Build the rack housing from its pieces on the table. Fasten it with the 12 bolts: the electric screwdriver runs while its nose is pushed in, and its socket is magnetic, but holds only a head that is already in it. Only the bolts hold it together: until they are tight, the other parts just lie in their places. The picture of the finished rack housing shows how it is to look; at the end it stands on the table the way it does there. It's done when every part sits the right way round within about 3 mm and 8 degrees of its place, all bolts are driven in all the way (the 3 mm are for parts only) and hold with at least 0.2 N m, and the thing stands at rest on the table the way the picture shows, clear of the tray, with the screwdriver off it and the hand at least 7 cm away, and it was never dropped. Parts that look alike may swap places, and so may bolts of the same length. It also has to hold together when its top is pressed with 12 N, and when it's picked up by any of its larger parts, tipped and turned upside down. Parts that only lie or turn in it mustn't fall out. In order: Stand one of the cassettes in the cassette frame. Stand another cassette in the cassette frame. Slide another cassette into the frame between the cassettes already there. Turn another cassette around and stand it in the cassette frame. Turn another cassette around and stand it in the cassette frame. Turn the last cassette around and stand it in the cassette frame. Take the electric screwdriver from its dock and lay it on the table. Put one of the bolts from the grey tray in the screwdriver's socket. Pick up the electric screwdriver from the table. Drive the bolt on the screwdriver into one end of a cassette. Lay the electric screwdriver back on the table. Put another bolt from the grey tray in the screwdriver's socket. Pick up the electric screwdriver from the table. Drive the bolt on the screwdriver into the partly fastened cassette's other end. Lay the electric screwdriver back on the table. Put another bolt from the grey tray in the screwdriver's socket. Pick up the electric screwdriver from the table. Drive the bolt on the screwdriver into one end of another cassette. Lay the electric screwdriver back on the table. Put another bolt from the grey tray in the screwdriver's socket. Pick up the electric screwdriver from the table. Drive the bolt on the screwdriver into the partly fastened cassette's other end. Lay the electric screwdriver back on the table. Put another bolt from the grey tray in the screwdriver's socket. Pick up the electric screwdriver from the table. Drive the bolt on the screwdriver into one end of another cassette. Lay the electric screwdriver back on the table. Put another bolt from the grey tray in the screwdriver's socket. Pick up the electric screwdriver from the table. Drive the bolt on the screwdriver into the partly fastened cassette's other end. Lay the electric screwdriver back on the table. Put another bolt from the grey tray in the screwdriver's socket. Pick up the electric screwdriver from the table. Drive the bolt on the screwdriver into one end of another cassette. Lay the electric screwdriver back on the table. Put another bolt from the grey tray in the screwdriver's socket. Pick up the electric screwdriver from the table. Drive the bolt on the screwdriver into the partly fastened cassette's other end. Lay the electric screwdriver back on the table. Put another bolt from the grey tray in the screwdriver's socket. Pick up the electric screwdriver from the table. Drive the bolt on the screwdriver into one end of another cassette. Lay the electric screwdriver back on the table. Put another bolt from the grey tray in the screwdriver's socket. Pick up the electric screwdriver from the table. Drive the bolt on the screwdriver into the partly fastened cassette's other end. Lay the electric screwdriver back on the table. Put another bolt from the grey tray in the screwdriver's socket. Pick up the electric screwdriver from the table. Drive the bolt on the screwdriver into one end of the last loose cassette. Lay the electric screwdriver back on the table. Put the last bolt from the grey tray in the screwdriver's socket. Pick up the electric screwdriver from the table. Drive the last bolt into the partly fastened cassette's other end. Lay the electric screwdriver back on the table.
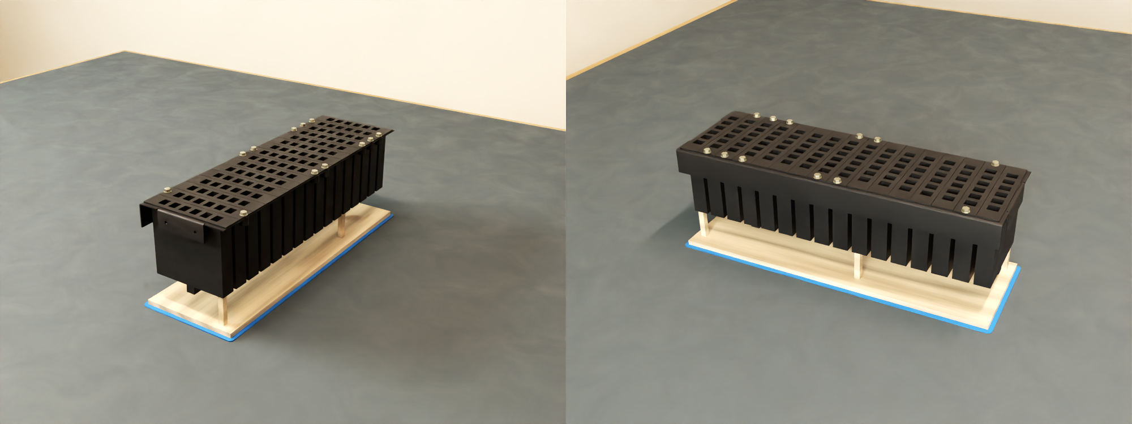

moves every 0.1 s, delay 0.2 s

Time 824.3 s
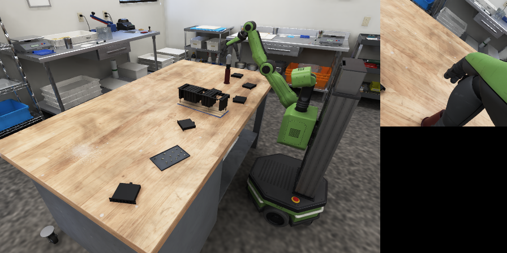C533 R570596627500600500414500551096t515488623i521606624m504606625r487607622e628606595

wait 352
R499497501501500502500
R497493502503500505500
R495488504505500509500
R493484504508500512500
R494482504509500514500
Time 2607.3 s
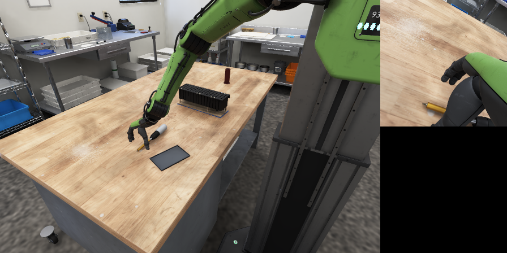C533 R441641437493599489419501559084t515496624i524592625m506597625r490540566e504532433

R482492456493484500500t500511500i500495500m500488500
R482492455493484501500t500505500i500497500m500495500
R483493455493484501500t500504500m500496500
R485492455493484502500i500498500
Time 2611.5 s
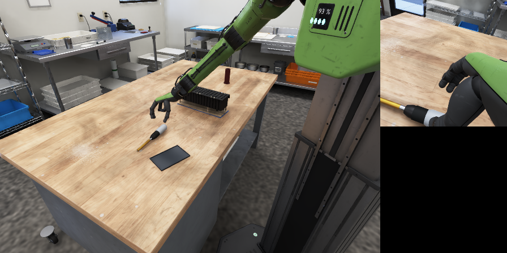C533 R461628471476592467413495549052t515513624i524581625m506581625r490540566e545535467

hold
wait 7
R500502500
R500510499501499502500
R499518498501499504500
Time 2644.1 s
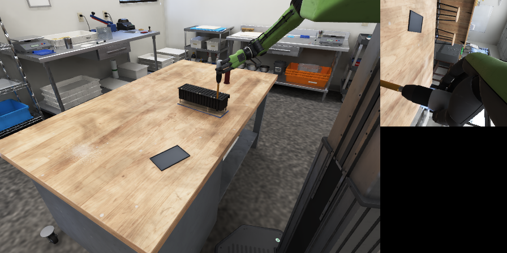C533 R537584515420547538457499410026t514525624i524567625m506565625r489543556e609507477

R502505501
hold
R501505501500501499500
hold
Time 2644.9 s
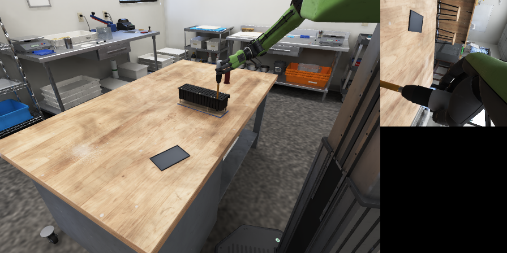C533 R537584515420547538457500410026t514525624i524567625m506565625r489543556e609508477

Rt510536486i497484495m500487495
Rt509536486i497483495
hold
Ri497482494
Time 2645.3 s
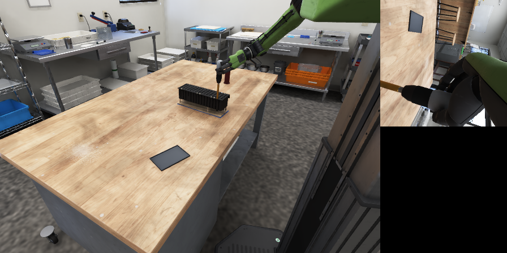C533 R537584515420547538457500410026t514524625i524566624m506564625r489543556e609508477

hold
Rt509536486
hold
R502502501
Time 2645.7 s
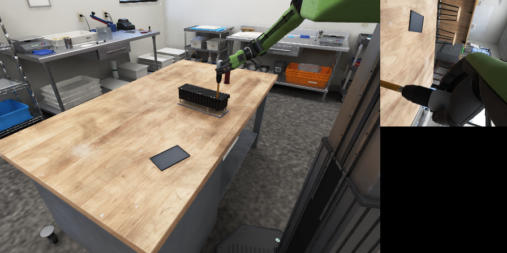C533 R537584515420547538457500410026t514525624i523566625m506564625r489543556e609508477

R501500501500499499500
R501498501
R501498501499498500500
R502497500
R501498500500499500500
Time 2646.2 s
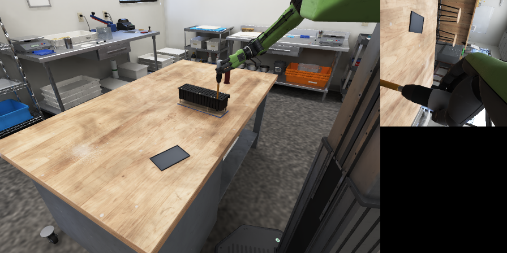C533 R537584516420547537458500409026t515525624i524567625m506564625r489543556e609507478

R501497499500498500500m499486494
R500496499
R500494500499497500500t506535486
R500492499499497500500
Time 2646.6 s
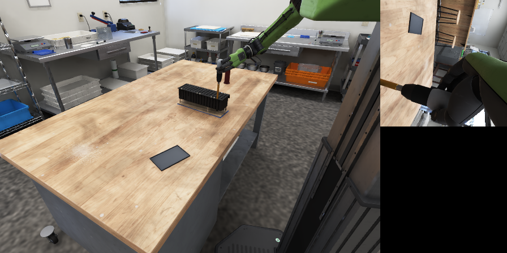C533 R537583516419547536460500408026t516525624i524567625m506564625r489543556e609506478

R500492499500497500500t504535486
R500491500500496500500t502534487m500488495
R500491500500496500500t501534487
R500491500500496500500
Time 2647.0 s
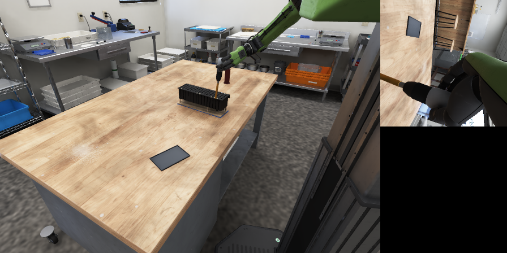C533 R537580516418547532464500407025t520525624i524568625m506563625r489543556e608504480

R500493500500497500500t501534487
Rt501534487
hold
Rt500534487
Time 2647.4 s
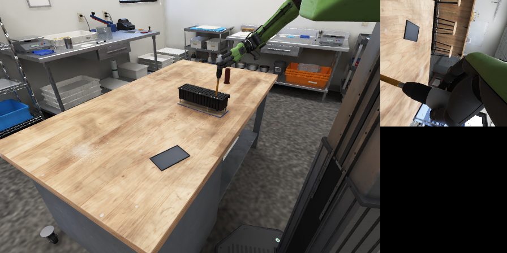C533 R537577516416548527469500405025t519525624i524568625m506564625r489543556e607501481

hold
hold
hold
hold
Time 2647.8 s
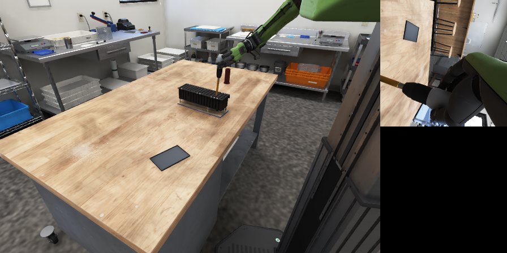C533 R537576516416548527469500405025t518525624i524568625m506564625r489543556e607501481

hold
Rt500534487
hold
hold
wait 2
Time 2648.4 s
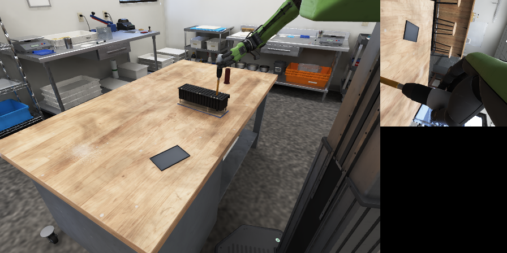C533 R537577516416548527469500405026t517525624i524568625m506564625r489543556e607501481

hold
hold
Rt500534487
hold
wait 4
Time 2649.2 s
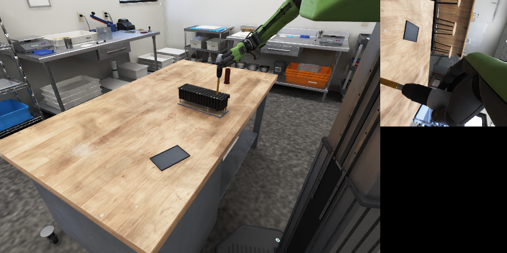C533 R537577516416548527469500405026t516525624i524567625m506564625r489543556e607501481

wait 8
Rt500534487
hold
Ri498481494
hold
hold
Rt502534487i497482494
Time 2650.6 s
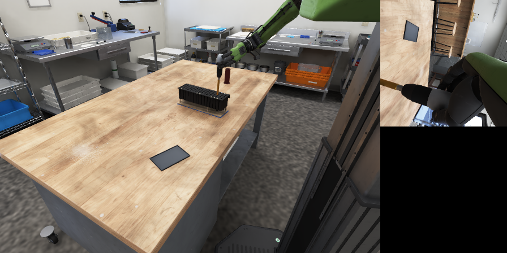C533 R537577516416548527469500405026t515525624i524567625m506564625r489543556e607501481

hold
Rm499486494
R500498500t502531489i497483495m500487495
R500493501497499500500t501528490i498485495m500489495
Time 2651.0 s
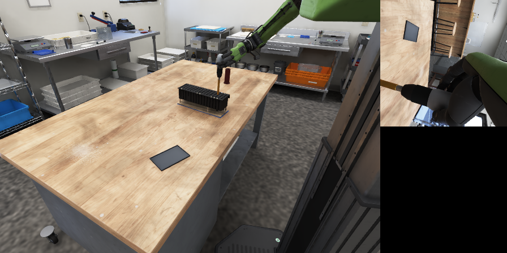C533 R537577516416548527469500405025t514525624i524567625m506564626r489543556e607501481

R500488502494499499500t501525492i498486496m500490496
R502492502488503495500t501524493i498487496m499491496
R504498503483508492500t501522493m499492496
R504502504482511491500t501522494i499488497
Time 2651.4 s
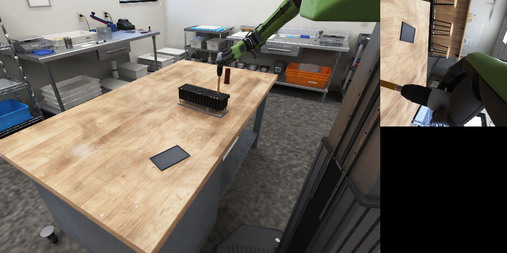C533 R537574516416549524470496405026t514525624i524567625m506564626r489543556e606500482

R503503505483512491500t501521494i499489497m500493497
R501503506483513490500
R499503508484514491500t501521494
R498503508487513492500
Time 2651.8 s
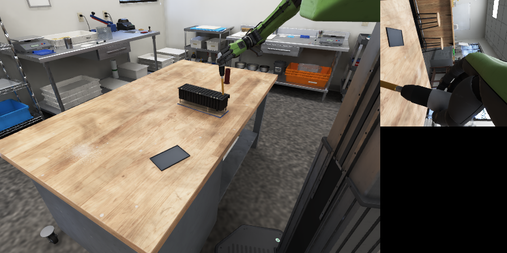C533 R539575518427565521455477414026t514524624i524567625m506564625r489543556e605500482

R498503507490511494500
R498502506493509496500t501520495i498490497
R499502505495506497500
R499501502498503498500t502521494
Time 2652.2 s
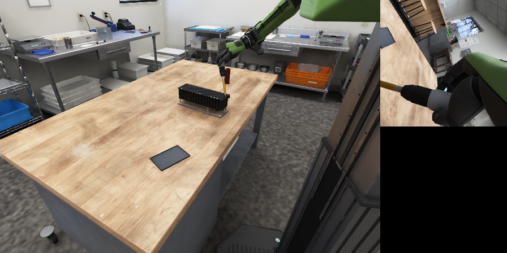C533 R539577521439577519437467430026t514524624i524567625m506564625r489543556e604500482

hold
hold
hold
hold
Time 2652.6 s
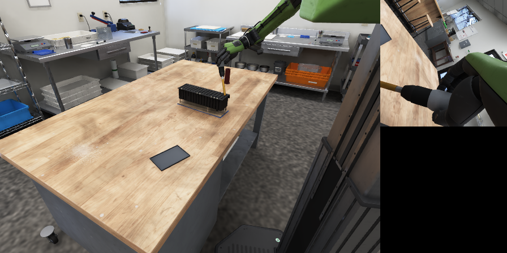C533 R538578523442580519432466435026t514524624i524566625m506564625r489543556e604501483

R499498499 B500500505
R494497496 B500500515
R484496491501498500500 B500500529
R476495486501496500500t503521494 B500500542
R473494483501496500500 B500500553
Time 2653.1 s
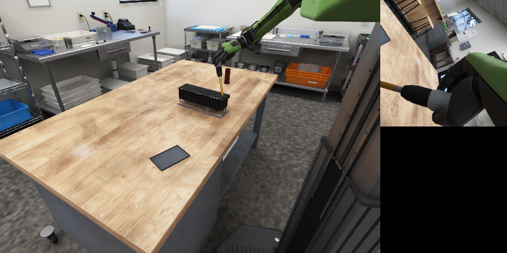C533 R532577520442579517434466433026t514524624i524566625m506564625r489543556e602500483

R475492482501496500500 B500500562
R480493482501497500500 B500500569
R486494485500498500500 B500500574
R491495488500498500500 B500500575
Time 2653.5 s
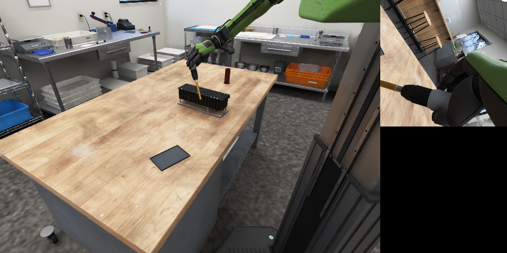C533 R497575500439579505451467419026t514524624i524567625m506564625r489543556e582497485

R495497492 B500500574
R499499498 B500500570
R503500503 B500500565
R506501509500501500500 B500500556
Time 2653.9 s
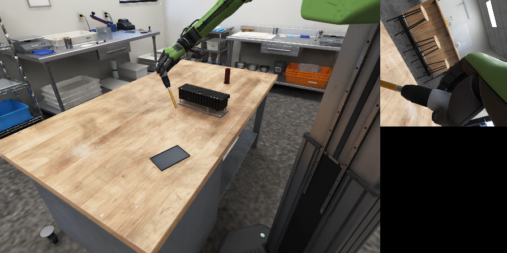C533 R466574472440579490472468410026t515524624i524567625m506564625r489543556e553495481

R508503515499502500500 B500500545
R510504520499503500500 B500500533
R512506525499504499500 B500500519
R513506528499504499500 B500500507
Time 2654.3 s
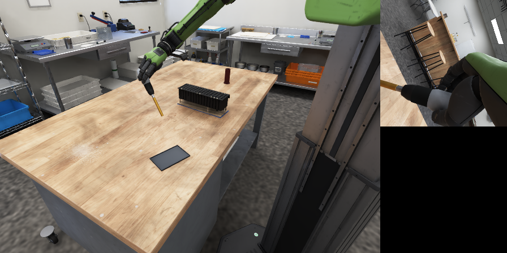C533 R452575456442579482484467407026t515524624i524567625m506564625r489543556e534496473

R514505527499504499500
R512503521
R507501512500502500500
R503500505
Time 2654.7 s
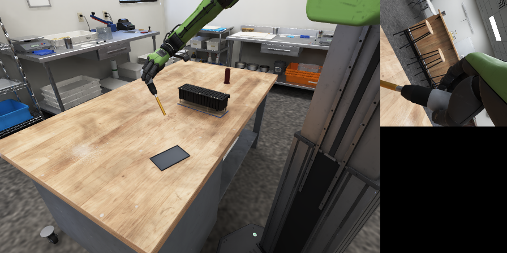C533 R455577464442580482481466408026t515524624i524567625m506564625r489543556e533499471

hold
hold
hold
hold
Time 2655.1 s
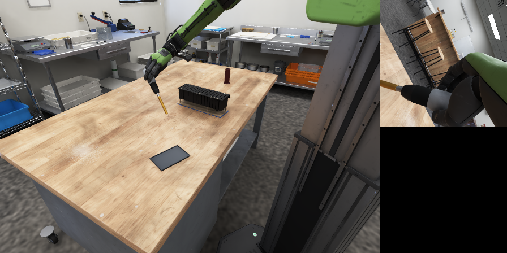C533 R457578467442579483480466408026t515524624i524567625m506564625r489543556e534500471

hold
Rt503521494
hold
hold
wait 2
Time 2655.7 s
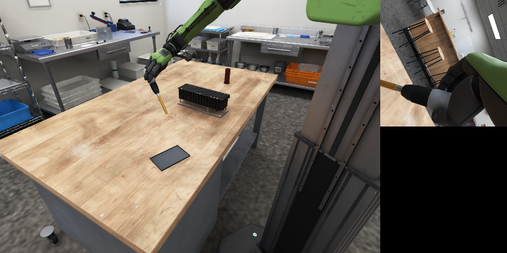C533 R457578467442580483480466408026t515524624i524567625m506564625r489543556e534500471

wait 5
R501503500
R501510500e500511500
R500518499e500519500
R499523500e499525500
R499527500e499529500
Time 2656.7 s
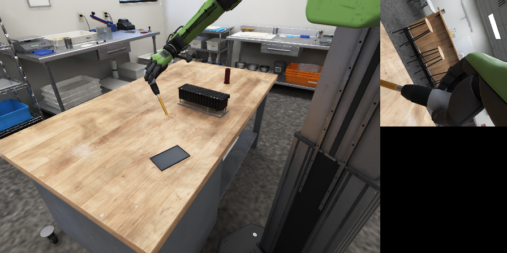C533 R457580467442579483480466408026t515524624i524567625m506564625r489543556e534502471

R500530500e499532500
R500530500e498533500
R499527500e496532501
R499523501e495528501
